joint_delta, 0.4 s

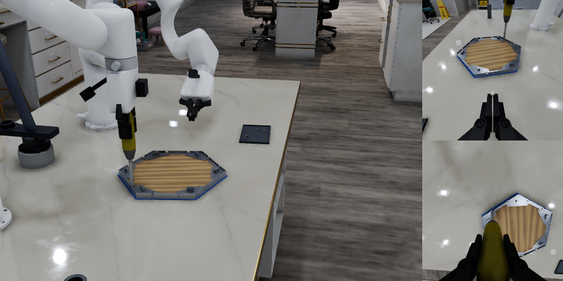R joints 41 -18 -4 143 -1 55 -149, 348 -112 183, 0 1 -100, -12 99 1, 34. L joints -53 12 36 143 55 64 -149, 410 257 92, 0 -85 -52, -100 0 0, 2. Camera 814 -1153 620, -22 89 -39, 97 23 -2

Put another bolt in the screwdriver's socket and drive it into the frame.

R500497503497496507505466 L500500500500500500500498
